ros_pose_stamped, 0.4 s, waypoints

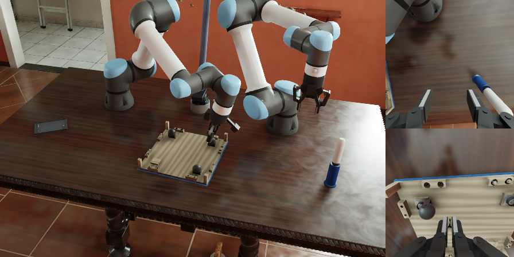R 363 132 94, -3 -27 -96, 99 -14 1, 6. L 329 503 276, 0 0 -100, 9 100 0, 56. Camera 1724 401 1075, -80 -20 -56, -25 97 1
right_pose: {position: {x: 0.3630, y: 0.1321, z: 0.0945}, orientation: {x: 0.749, y: 0.648, z: -0.100, w: 0.091}}
right_gripper: {position: 0.0061}
left_pose: {position: {x: 0.3293, y: 0.5035, z: 0.2764}, orientation: {x: -0.044, y: -0.999, z: 0.001, w: 0.002}}
left_gripper: {position: 0.0557}

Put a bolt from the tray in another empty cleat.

right_pose: {position: {x: 0.3318, y: 0.1886, z: 0.0761}, orientation: {x: 0.727, y: 0.661, z: -0.136, w: 0.123}}
right_gripper: {position: 0.0003}
left_pose: {position: {x: 0.3294, y: 0.5036, z: 0.2763}, orientation: {x: -0.044, y: -0.999, z: 0.002, w: 0.002}}
